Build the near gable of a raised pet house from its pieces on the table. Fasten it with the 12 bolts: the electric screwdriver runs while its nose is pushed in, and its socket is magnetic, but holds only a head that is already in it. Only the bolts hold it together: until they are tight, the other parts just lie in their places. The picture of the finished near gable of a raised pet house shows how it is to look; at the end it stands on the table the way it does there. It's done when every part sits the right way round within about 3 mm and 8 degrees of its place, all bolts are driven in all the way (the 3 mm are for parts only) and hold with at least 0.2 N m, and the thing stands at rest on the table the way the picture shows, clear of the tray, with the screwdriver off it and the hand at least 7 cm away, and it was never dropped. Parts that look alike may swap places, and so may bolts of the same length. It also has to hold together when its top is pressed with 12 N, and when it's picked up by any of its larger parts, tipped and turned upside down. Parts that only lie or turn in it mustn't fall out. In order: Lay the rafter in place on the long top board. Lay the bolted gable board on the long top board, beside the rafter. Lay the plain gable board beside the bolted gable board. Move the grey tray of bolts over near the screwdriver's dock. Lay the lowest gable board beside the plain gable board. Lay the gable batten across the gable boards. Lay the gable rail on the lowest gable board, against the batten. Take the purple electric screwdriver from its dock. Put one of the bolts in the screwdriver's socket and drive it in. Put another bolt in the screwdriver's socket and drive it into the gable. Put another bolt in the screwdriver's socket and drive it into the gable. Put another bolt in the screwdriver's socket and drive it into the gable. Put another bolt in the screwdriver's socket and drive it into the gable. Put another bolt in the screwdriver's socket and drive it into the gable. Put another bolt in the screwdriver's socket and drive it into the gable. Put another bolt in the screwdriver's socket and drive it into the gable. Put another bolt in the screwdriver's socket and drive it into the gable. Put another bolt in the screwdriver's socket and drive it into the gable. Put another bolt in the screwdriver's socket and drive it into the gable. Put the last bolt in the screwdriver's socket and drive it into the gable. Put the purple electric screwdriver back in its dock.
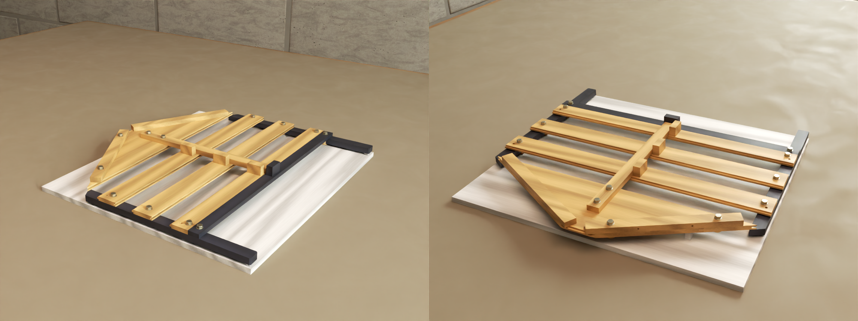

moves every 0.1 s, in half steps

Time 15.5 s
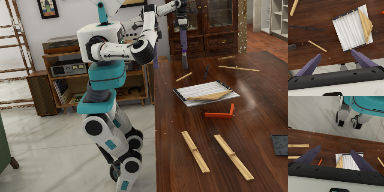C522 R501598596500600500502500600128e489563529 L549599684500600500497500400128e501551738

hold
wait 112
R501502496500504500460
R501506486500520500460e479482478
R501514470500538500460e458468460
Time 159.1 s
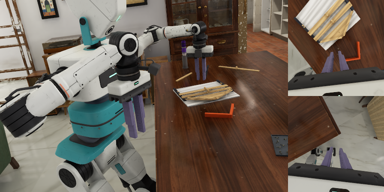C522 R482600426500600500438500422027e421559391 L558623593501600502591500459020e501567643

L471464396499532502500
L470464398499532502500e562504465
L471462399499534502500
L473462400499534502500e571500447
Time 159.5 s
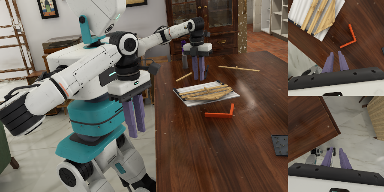C522 R481601426500600500438500422027e420558391 L552615570501600501578500437020e515569635

L474464402499534502500
L473464400499534502500e571494432
Re502508501 L470464401499534502500e569488422
L471464399499534502500e561476418
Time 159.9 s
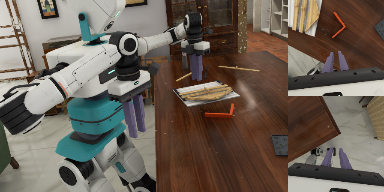C522 R481601426500600500438500422027e420557390 L546607549500600501559501419020e532568620

L474464402499532502500e553464416
L479466415499528502500e535452428
Re499498502 L484478438497522500500e520458450
L490488461497514500500
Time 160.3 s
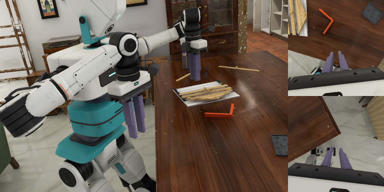C522 R481600426500600500438500422027e421559391 L542601532500600501542501409020e540559604

L497494482
hold
hold
hold
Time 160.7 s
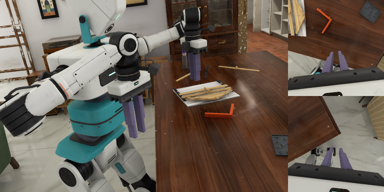C522 R481601426500600500438500422027e420558391 L541600531500600500541500409020e541558602

B500500501
R503500503 L499500504 B500500505
R509500505500498500500 L500500510500498500500 B500500512
R515500507500496500500 L499500517500496500500 B500500519
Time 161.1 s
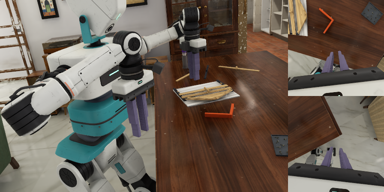C522 R485601428500600501441501420027e424558391 L541600535500600500545500410020e539558605

R518500510500494500500 L500500523500494500500 B500500525
R518500512500494500500 L500500523500494500500 B500500532
R520500514500494500500 L497500523500494500500 B500500539
R520500514500494500500 L495500522500494500500 B500500545
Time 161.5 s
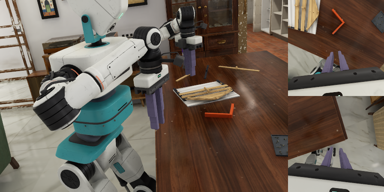C522 R499601437500600501453501412027e441558392 L538600552500600500558500418020e529559619

R517500514500494500500 L495500522500494500500 B500500550
R516500513498494499500 L494500521500494500500 B500500555
R514500514 L493500518500496500500 B500500560
R513500513500496500500 L493500518502496501500 B500500565
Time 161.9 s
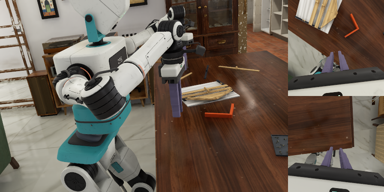C522 R516601454500600500473500404027e468557398 L530600574500600500574500432020e508560638

R510500513500494500500 L495500516502496501500 B500500569
R510500513 L493500515500496500500 B500500573
R508500512500496500500 L491500514500496500500 B500500576
R507500511 L491500511500496500500 B500500579
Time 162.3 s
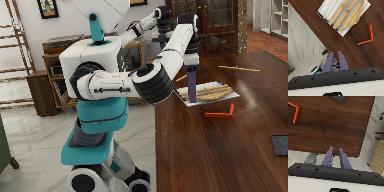C522 R532601479499600500499500400027e497557413 L515600598500600500589500454020e478561654

R504500508501498498500 L494500508 B500500580
R502500507501498498500 L495500506500498500500 B500500582
R501500506500498500500 L495500503 B500500583
R501500506 L496500502 B500500583
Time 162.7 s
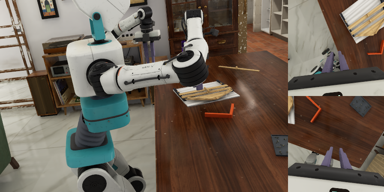C522 R540601508499600500525500403027e524557434 L492600618500600500598500479020e443561663

R500500503 B500500583
B500500582
B500500581
R501500496 L503500500e501492498 B500500579
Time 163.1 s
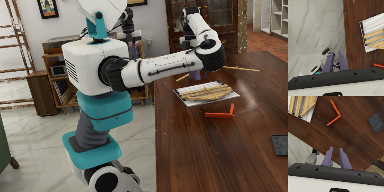C522 R541601536499600500549500413027e544557461 L467600631500600500600500504020e408561662

R501500493 L504500498 B500500576
R500500490501502498500 L508500496500502500500 B500500573
R500500490 L511500496 B500500569
R503500490500504500500 L511500499500502500500 B500500565
